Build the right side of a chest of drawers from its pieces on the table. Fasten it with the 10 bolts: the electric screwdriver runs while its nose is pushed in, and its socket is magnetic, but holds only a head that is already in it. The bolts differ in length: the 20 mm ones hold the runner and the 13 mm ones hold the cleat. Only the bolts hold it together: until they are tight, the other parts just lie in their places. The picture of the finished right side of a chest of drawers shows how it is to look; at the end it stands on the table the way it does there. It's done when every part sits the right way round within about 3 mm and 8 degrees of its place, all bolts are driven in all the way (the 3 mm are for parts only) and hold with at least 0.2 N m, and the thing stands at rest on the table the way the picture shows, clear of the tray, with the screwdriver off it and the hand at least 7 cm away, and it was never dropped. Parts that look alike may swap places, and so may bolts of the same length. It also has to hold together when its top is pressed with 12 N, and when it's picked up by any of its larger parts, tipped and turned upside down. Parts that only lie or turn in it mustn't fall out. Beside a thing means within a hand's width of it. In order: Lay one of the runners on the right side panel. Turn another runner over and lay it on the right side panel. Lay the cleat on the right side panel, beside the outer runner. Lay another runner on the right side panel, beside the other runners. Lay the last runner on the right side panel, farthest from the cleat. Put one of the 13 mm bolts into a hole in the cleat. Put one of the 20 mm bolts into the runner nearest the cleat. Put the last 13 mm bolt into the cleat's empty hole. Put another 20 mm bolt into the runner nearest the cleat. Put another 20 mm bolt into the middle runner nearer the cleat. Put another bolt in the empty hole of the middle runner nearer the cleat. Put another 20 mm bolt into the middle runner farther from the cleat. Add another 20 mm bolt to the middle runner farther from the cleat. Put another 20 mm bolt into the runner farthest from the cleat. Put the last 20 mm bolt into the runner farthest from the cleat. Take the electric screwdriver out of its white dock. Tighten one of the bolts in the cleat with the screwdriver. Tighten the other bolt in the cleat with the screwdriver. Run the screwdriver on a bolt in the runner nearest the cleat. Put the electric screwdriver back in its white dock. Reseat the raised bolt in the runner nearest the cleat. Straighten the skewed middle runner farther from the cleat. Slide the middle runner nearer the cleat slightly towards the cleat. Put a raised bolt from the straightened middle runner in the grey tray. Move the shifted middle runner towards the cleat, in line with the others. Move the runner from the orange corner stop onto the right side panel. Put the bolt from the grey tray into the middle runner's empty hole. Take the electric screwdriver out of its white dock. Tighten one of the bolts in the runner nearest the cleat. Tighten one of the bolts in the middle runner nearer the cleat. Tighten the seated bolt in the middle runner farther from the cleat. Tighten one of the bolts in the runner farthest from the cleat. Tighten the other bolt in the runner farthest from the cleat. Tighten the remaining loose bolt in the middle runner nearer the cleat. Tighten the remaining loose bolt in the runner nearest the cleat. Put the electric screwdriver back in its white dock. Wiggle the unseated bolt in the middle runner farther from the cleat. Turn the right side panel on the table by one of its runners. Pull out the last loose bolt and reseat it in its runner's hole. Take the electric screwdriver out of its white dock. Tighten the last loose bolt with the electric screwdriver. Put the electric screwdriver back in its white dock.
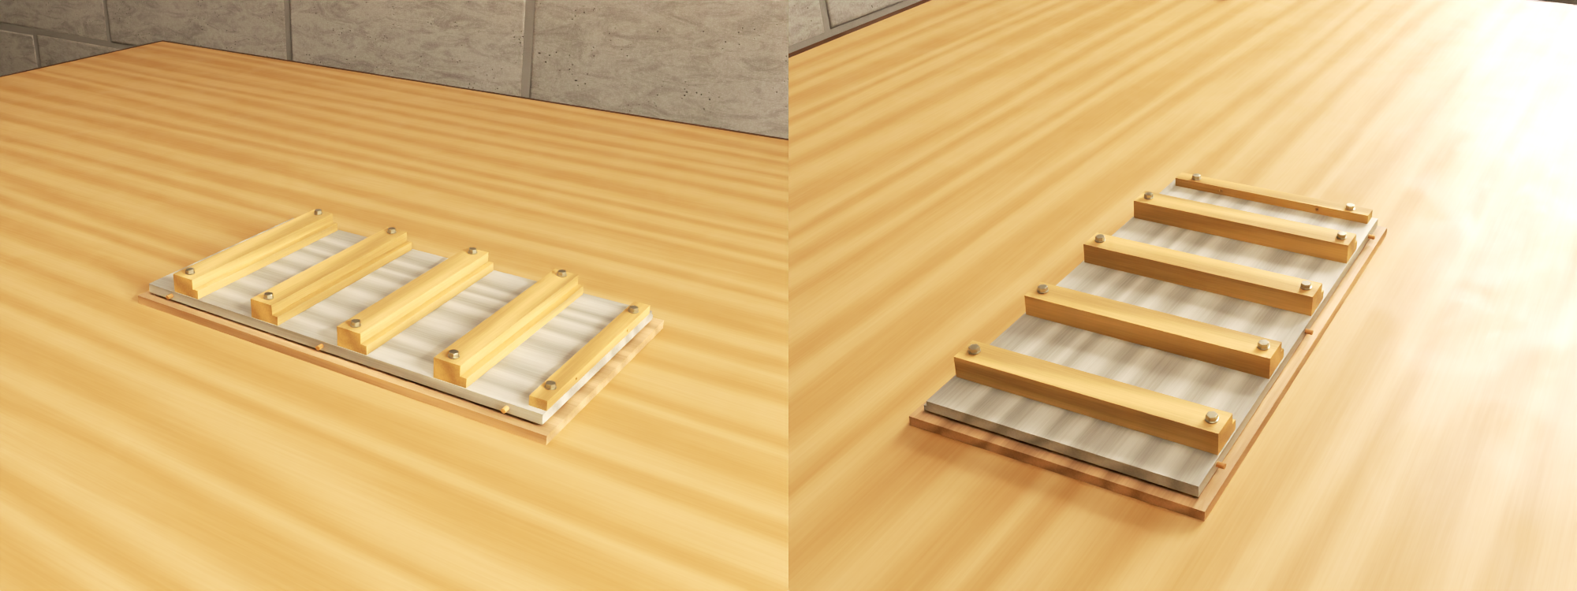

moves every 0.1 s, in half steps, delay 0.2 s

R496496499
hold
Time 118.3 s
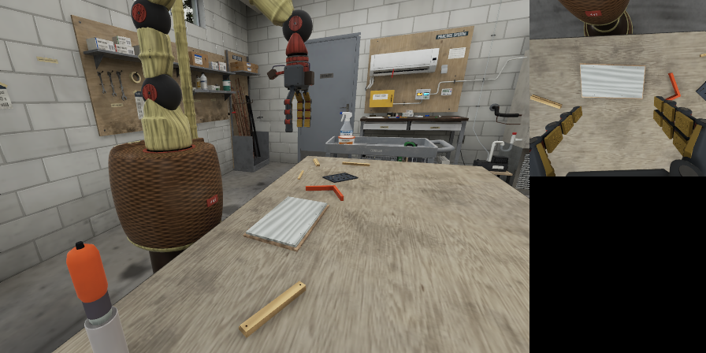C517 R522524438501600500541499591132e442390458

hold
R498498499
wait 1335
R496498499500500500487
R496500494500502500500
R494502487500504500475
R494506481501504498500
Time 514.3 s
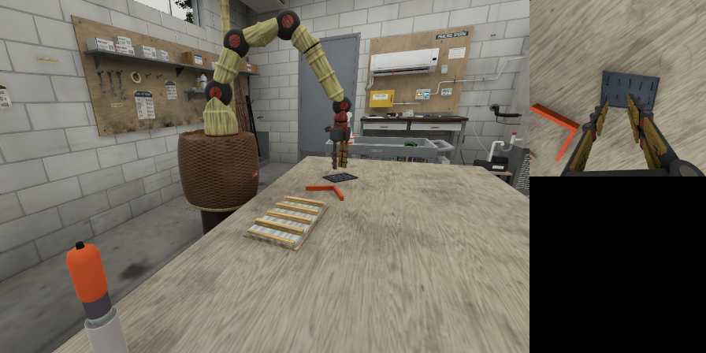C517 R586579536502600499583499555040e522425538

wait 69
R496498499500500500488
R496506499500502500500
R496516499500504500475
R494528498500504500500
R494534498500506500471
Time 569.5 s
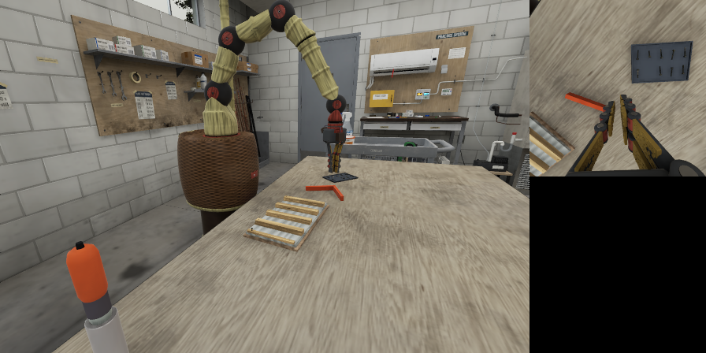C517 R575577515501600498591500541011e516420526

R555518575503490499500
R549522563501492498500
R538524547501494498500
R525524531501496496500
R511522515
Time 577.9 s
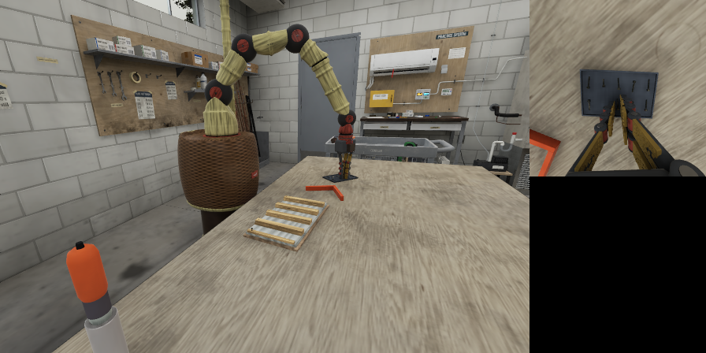C517 R593593537501600499588499548011e532438539

hold
hold
hold
hold
hold
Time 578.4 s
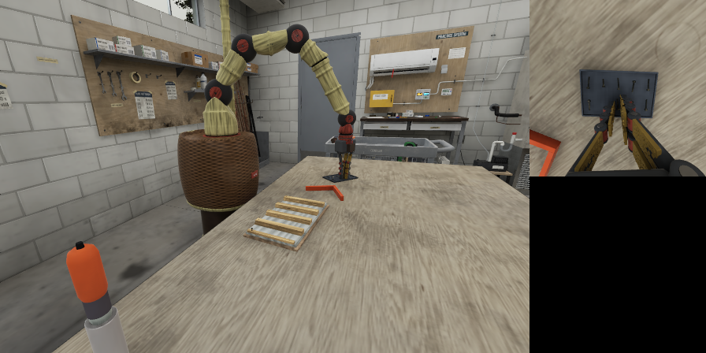C517 R593593537501600499588499547010e532438539

hold
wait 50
R498494499
R498490499
R495480496
R490468486500504500500
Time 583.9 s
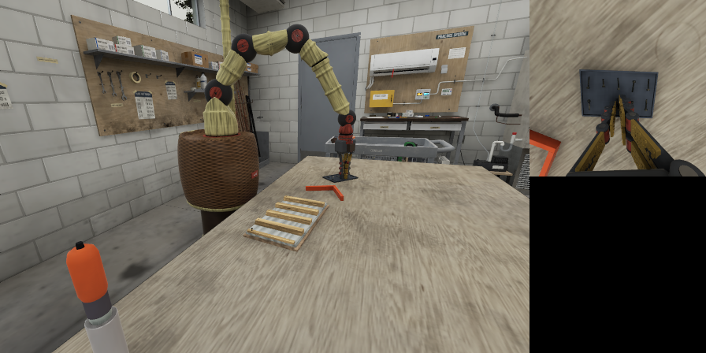C517 R593593537501600499588499547006e532438539

R486458469500508500500
R479452449500514500500
R471458431500520500500
R464468414500524500500
R461478406500528500500
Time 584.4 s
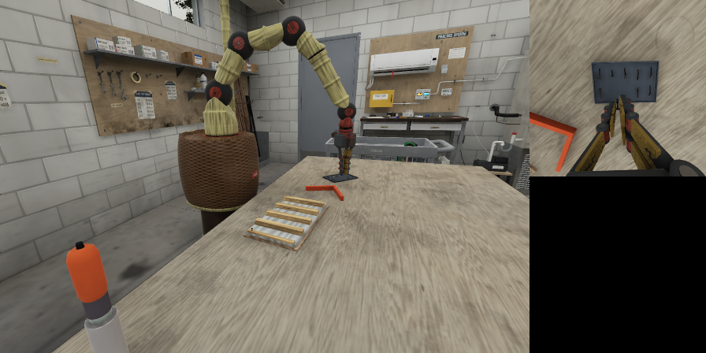C517 R589583527501600499592499538006e526429533

R461484401500530500500
R463490400497528501500
R462498398497528501500
R464506403498528499500
R465514412500526500500
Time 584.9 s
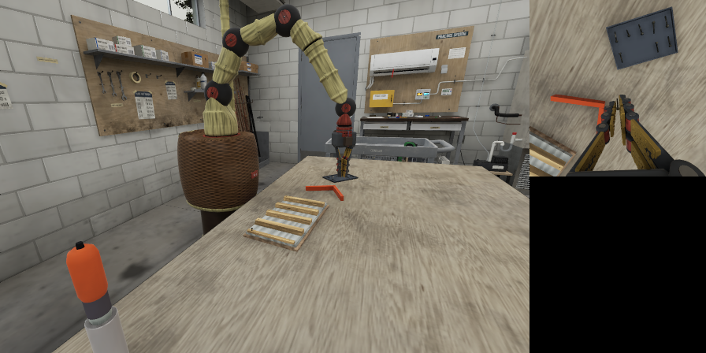C517 R580580504501600499599499516006e521426521

R470520428499522502500
R478526447497516501500
R485526466
R490522486498504499500
R496514494
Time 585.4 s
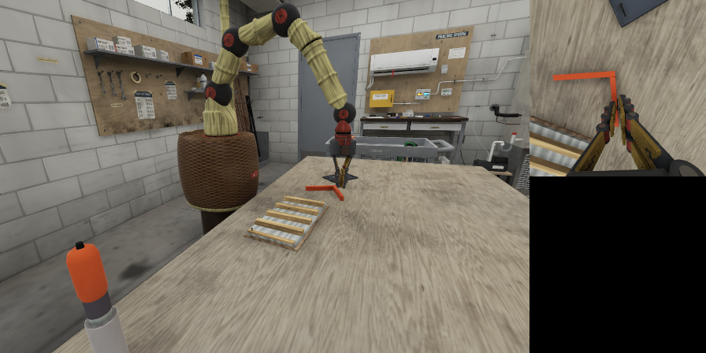C517 R573586484501600499600499496006e519429509

R496508499
R497502501500498500506
R497500501
R497500501500500500500
hold
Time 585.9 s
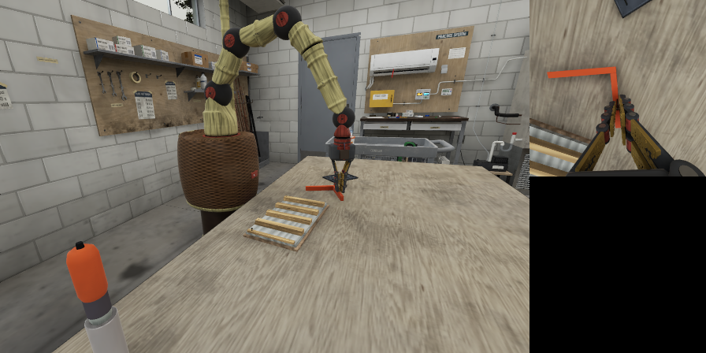C517 R573589483501600499600499496006e520432507

hold
hold
hold
R496496500
R496492499506500500500
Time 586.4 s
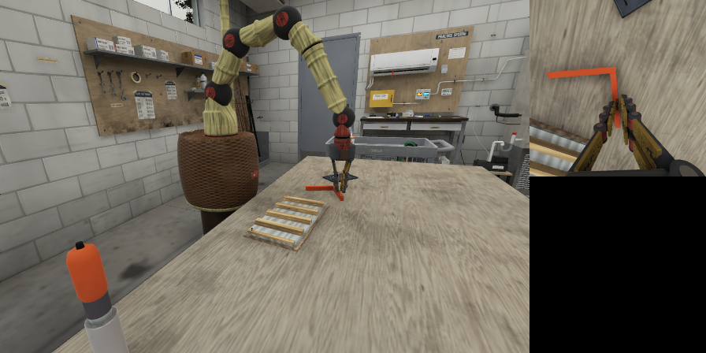C517 R573589483501600499600499496012e520432507

R497486497517498500500
R498482495529498498500
R497484492544496497500
R499486491555496497500
R501490492563496496500
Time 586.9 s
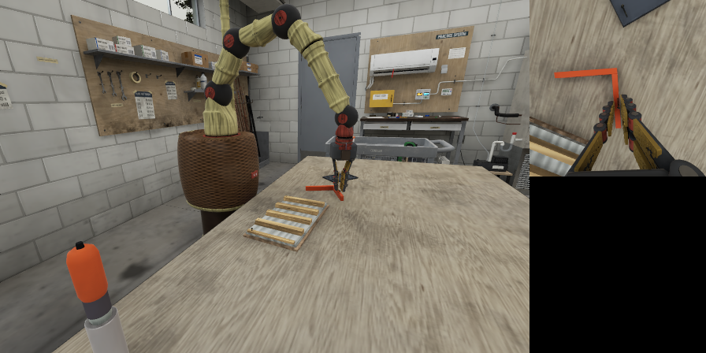C517 R572587483501599513600500497012e519432503

R501494492568498496500
R499498491570500497500
R497498490565500497500
R497500492558500499500
R498500495548500499500
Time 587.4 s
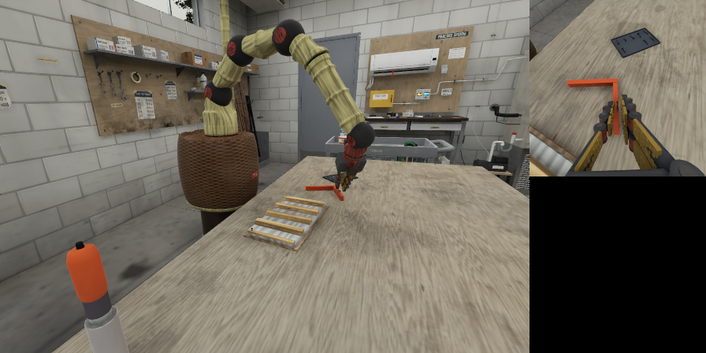C517 R573586480502576565600499499012e519450481

R498500499533500498500
R497498501520502499500
R497496503509502499500
R497498503
hold
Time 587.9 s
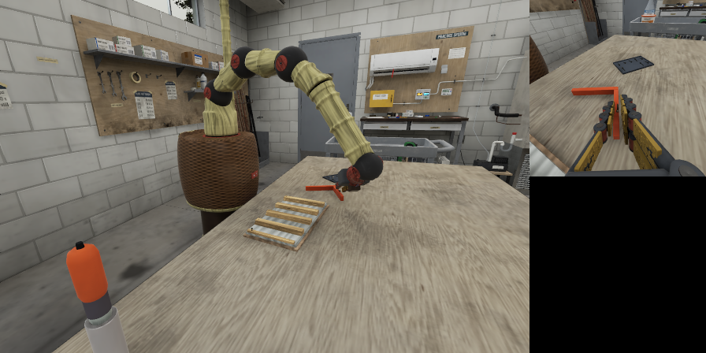C517 R572586478502551586600498498012e520473468

hold
hold
hold
R499496502
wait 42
R499498504
R498500506500498500500
R500502506
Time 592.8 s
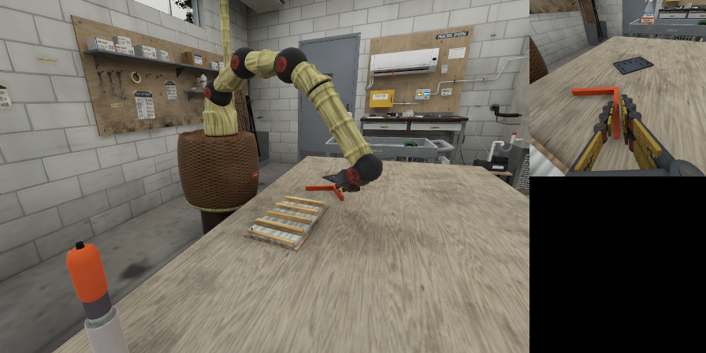C517 R573586478502551586600498498012e520474468

R500506504
R499508504
R497510503
R499508504
hold
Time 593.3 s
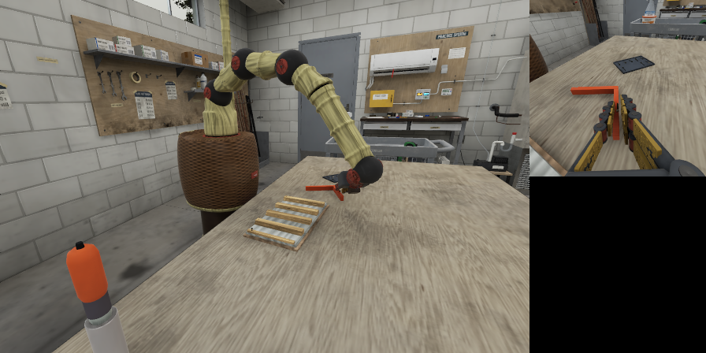C517 R573588479502551586600498499012e520476468

R499502502498500499494
hold
hold
hold
hold
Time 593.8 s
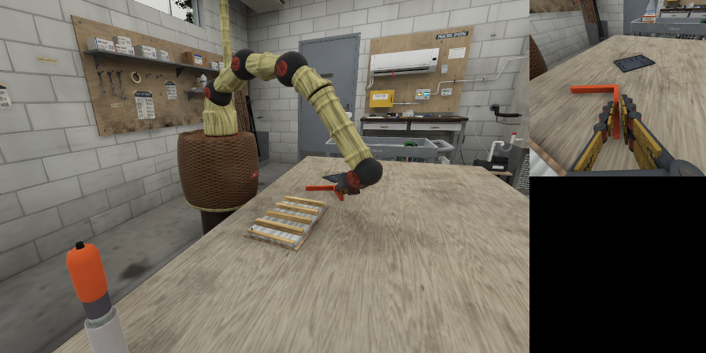C517 R573589479502551586600498499012e520477468

hold
hold
R499500502498500499497
hold
hold
